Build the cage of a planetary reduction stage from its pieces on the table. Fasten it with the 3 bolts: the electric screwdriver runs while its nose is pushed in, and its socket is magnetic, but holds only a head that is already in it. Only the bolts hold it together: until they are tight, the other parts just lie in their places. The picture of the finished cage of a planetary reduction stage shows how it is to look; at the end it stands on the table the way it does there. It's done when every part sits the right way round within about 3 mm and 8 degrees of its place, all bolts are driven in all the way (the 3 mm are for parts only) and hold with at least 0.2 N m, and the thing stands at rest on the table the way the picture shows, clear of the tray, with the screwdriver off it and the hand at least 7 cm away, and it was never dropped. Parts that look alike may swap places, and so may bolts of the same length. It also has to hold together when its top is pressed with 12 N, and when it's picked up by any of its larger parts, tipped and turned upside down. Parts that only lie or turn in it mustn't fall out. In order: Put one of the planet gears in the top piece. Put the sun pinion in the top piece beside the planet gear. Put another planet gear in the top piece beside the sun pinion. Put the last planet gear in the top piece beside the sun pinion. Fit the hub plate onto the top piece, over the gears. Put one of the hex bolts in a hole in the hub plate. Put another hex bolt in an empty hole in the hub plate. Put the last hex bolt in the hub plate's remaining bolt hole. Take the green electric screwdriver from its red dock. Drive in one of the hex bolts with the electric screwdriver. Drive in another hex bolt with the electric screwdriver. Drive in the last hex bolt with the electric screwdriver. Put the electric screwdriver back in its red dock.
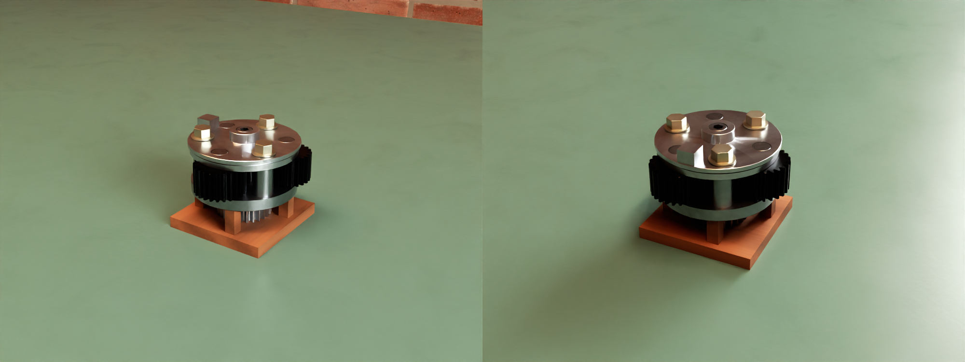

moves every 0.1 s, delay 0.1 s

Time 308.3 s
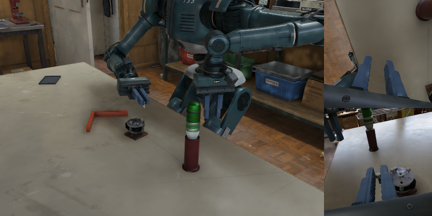C523 R486600496540521411410492457011e446594618 L536599468501600501401501484024e610535474

hold
hold
hold
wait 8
R499500499e496497499
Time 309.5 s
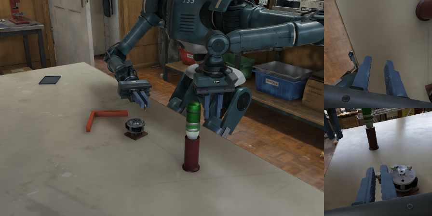C523 R486601496540521411410492457011e446594618 L536599468501600501401501484024e610535474

R496500497
R491500494500500499500
R486500490500500498500
R483501487
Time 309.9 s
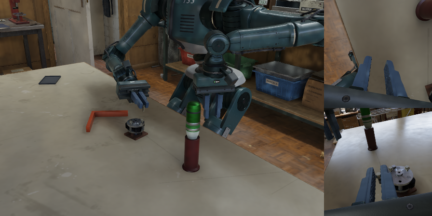C523 R483601494540520411410493458011e443590616 L536599468501600501401501484024e610536474

R484503486501500499500
R488506488
R494507492
R498508496
